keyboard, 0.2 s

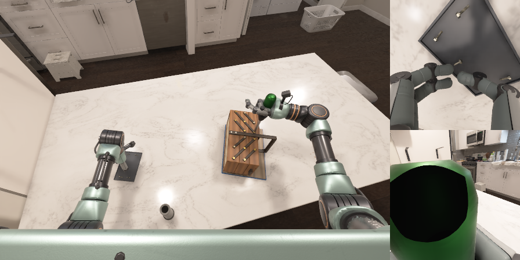R 199 482 453, -94 4 33, 33 2 94, 0, tips 0 6 136, 12 -31 59, -12 -31 61. L -355 766 323, -23 97 1, 63 16 -76, 5, tips 0 12 129, 12 -10 130, -12 -11 131. Base. Head 0 56. Camera 785, 0 83 56, 100 0 0

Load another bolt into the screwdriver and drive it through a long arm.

R> f2 L> x1
